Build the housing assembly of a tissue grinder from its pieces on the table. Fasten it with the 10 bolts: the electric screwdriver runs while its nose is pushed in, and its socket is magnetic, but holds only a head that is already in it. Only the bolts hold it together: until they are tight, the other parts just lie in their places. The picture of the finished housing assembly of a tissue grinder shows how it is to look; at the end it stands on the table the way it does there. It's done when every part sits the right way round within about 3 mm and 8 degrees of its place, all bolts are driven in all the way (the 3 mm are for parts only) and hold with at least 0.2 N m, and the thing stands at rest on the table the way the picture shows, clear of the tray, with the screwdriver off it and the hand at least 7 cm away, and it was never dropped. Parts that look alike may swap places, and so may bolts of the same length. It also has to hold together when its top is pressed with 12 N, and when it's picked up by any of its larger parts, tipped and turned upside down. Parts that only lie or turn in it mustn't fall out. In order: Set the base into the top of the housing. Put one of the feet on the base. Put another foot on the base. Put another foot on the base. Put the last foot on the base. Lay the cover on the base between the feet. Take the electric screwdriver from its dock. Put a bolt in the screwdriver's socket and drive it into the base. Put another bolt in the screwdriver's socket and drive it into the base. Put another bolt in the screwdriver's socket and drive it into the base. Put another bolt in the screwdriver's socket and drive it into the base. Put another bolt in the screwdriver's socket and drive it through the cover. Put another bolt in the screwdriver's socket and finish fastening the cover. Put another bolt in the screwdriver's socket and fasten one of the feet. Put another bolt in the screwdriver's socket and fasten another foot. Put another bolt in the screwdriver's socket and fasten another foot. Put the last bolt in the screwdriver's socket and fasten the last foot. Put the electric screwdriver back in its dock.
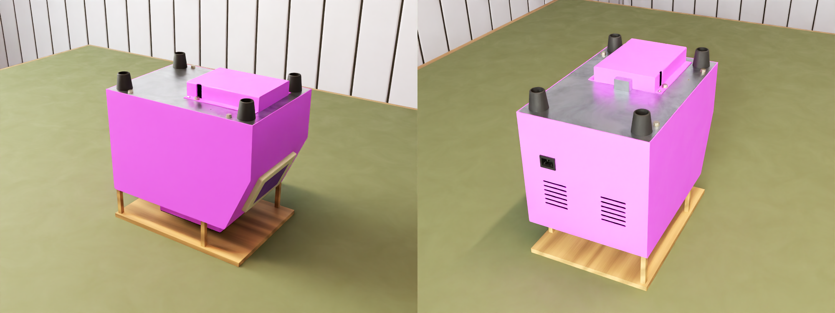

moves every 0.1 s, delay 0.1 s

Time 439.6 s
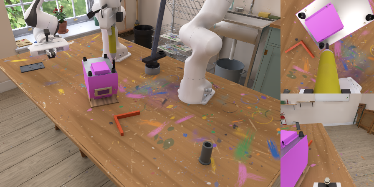C532 R387623543550516415414499449002e423524634 L467587521501600500522500598034e584517541

hold
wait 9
R503501496 L501502501
R507501490 L501499500e499501504
R513503480 L500493500
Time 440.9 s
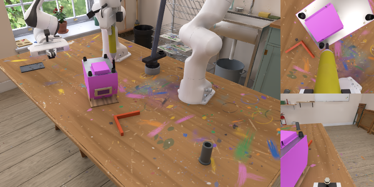C532 R388623542550516415414500449002e423524634 L467586521501600500522500597034e584517541

R517505471 L500486500
R523506464 L499480500
R524506461500500500500e506507480 L497478499
R521505468 L488483499
